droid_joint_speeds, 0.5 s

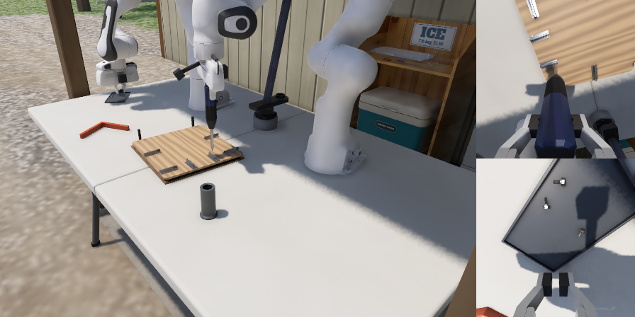R joints -31 17 -15 150 32 18 9, 328 -675 51, 5 8 -100, -99 -9 -6, 8. L joints 20 -23 23 156 13 46 11, 340 102 240, 0 0 -100, -37 -93 0, 33. Camera 945 966 587, -56 -67 -48, -77 64 0

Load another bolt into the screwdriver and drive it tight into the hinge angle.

[0.02, 0.09, -0.13, -0.03, -0.13, -0.10, 0.44, 0.78, 0.00, 0.00, 0.00, 0.00, 0.00, 0.00, 0.00, 1.00]
